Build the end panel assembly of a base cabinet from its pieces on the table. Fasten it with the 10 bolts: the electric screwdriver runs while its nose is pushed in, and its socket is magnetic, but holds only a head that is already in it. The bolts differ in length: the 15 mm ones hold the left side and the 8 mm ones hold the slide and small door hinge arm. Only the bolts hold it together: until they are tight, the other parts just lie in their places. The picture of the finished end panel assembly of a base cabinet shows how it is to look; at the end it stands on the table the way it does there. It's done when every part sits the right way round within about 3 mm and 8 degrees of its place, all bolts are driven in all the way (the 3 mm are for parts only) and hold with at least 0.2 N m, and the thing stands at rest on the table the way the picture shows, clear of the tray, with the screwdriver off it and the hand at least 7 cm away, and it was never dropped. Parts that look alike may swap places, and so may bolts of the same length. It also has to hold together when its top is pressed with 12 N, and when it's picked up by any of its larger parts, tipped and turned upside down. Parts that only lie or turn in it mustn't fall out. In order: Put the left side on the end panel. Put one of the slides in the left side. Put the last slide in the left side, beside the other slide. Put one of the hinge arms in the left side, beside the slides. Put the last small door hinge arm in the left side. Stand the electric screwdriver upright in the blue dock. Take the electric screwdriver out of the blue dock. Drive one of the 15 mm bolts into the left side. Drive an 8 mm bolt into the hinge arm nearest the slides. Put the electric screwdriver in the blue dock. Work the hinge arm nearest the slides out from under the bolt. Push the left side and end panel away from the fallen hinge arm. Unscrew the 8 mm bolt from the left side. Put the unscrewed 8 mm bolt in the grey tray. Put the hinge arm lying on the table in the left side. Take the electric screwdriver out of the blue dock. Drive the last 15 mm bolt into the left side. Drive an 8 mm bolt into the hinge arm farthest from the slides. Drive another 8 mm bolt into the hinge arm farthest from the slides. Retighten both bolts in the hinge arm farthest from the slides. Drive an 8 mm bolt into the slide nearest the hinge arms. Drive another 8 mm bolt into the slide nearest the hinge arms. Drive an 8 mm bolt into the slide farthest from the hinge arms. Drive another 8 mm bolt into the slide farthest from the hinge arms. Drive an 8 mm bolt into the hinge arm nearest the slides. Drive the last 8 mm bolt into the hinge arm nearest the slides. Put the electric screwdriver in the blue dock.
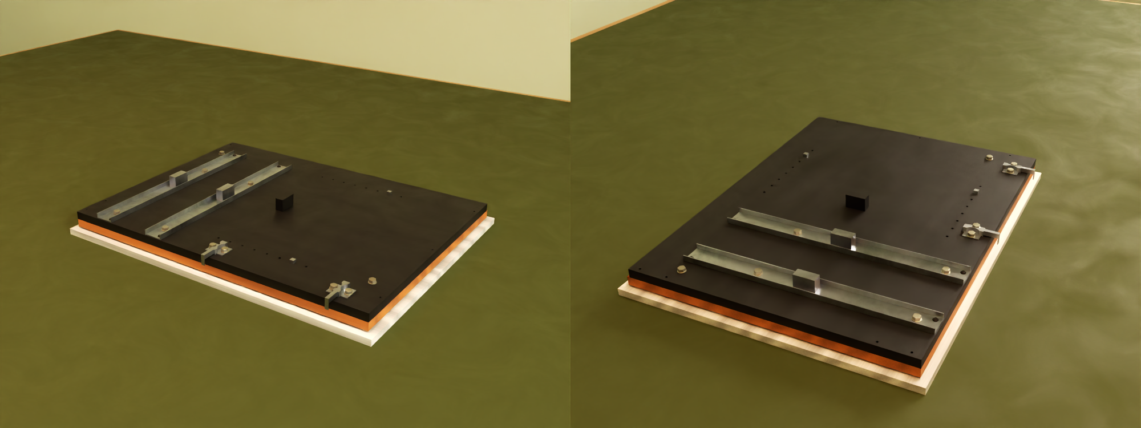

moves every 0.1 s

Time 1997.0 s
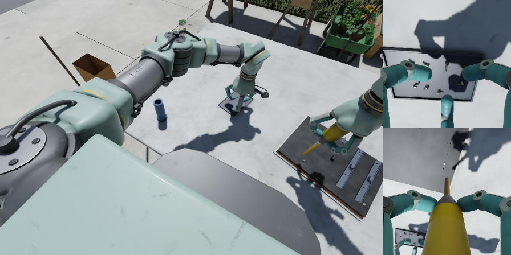C559 R594602307501600499413500451028t500478632i519511632m481511632e625520249 L548640371500600500480500402043t500530633i526485633m474485633e484563347 E530559

hold
hold
hold
hold
hold
hold
hold
Ri472484474
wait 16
Lt500495500i496502500m504502500
L499499499500501500500t500496498i496503498m504502498
L499500499500502500500t500490496i488507494m512507494
L500502499500505500500t500485492i481511487m519511487
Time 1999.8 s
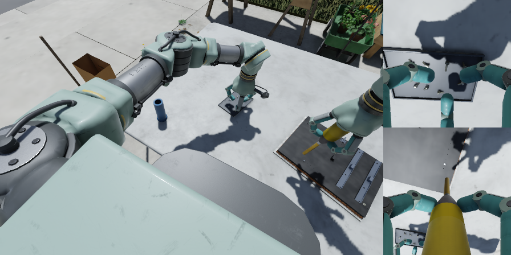C559 R594602307501600499413500451028t500478632i519511632m481511632e625520249 L548640371500600500479500402033t500525631i521488631m479488631e484563347 E530559

L500503498500507500500t500484492i480511486m520511486
L500504498500509500500t500485492i482510487m518510487
L500505499500510500500t500489496i489506495m511506495
Ri473483474 L500506500500510500500t500491498i489505496m511505497
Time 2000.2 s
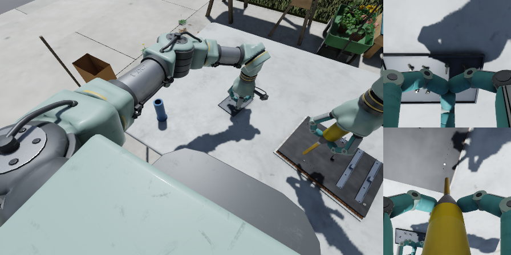C559 R594602307501600499413500451028t500478632i519511632m481511632e625520249 L549642371500600499471499404001t500510625i507497623m493497622e485564346 E530559

L500507500500509500500t500489496i485507492m514507493
L499507499t500488495i484508489m515508490
L499507499t500506506i506496506m494496507
L498505499500502499500
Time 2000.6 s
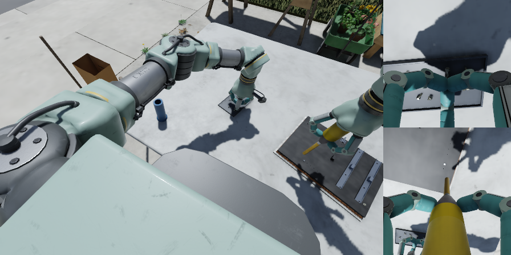C559 R594602307501600499413500451028t500478632i519511632m481511632e625520249 L549645371500600499464499407000t500508628i506497628m494497628e486565345 E530559

L498504499
hold
L499500499i501499501
hold
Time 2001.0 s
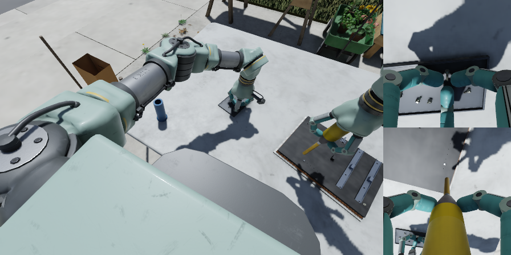C559 R594602307501600499413500451028t500478632i519511632m481511632e625520249 L549646371501600499463499407012t500514633i512493632m488493633e486566345 E530559

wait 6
L498499499
L498500499
L499501499
L499501498
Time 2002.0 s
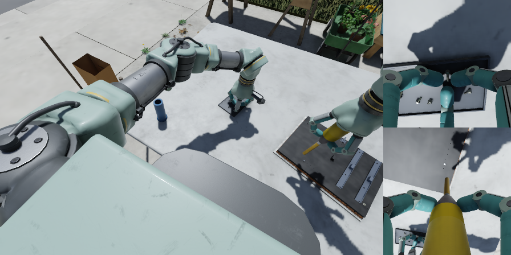C559 R594602307501600499413500451028t500478632i519511632m481511632e625520249 L549646371501600499463499407012t500514633i512493632m488493633e486566345 E530559

L499501498
Ri472484474 L499502498
hold
L498502499
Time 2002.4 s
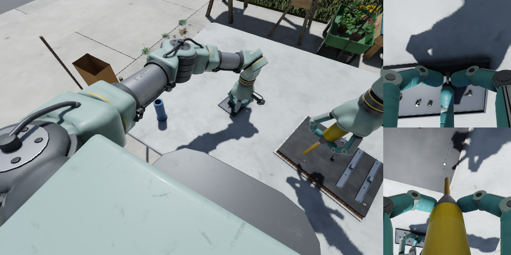C559 R594602307501600499413500451028t500478632i519511632m481511632e625520249 L549647371501600499463499407012t500514633i512493632m488493633e486567345 E530559

L498501499
L498501499
L499500499
hold
